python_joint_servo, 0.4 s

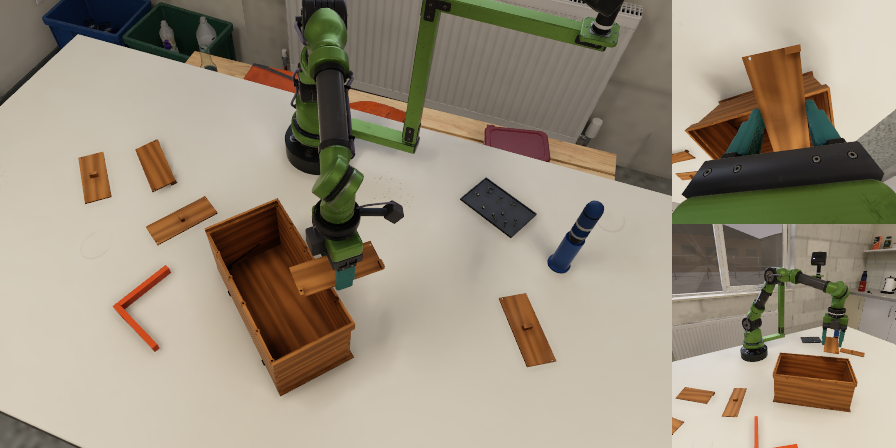R joints -27 27 -2 76 -26 93 45, 426 206 222, 0 0 -100, 74 68 0, 59. Camera 871 370 1014, -54 -20 -82, -36 93 1
arm.servo_j([-0.477, 0.469, -0.041, 1.321, -0.461, 1.621, 0.783])
arm.gripper.move(0.059)

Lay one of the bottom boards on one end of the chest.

arm.servo_j([-0.362, 0.680, -0.043, 1.046, -0.487, 1.702, 0.537])
arm.gripper.move(0.054)
